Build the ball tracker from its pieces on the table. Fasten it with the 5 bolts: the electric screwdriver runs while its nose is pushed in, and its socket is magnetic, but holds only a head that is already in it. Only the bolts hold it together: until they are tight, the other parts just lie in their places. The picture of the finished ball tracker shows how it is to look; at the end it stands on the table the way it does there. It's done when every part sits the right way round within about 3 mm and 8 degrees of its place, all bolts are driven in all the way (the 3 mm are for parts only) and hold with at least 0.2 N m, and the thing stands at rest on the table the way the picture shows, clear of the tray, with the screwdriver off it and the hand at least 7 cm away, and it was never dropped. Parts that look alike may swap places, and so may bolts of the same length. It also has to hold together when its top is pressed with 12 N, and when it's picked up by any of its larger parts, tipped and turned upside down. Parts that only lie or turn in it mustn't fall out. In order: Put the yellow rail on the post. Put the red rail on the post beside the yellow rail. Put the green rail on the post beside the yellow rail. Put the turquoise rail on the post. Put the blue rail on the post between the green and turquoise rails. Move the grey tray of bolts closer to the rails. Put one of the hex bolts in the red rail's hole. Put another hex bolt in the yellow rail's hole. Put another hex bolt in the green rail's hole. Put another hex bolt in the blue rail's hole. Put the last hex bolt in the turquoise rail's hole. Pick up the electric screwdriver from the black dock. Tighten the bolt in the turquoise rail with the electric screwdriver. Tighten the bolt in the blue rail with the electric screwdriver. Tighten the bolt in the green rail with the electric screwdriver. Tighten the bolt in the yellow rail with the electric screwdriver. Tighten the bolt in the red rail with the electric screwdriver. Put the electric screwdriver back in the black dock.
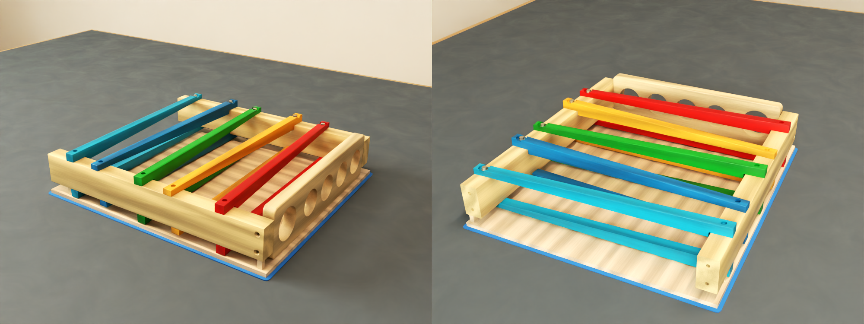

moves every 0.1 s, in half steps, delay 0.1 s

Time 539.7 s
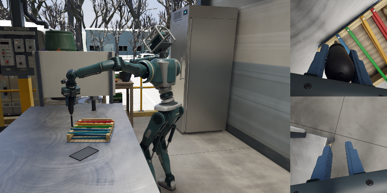C513 R452589849478593529576498565024e539526826 L375599600484597520575499566036e455527603

L502504508
hold
hold
hold
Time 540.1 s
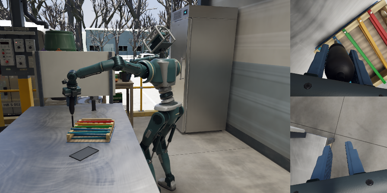C513 R452589849478593529576498565024e539526826 L375600602484597520575499566036e455526603

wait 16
L500498500
L496500502
L495502503
L494502505
L494500505
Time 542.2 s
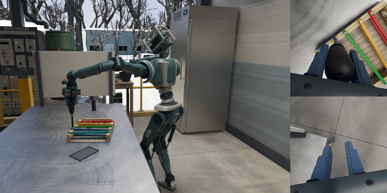C513 R452589849478593529576498565024e539526826 L375601602484597520575498566036e455527603

L496500502
L500500500
L502502499
hold
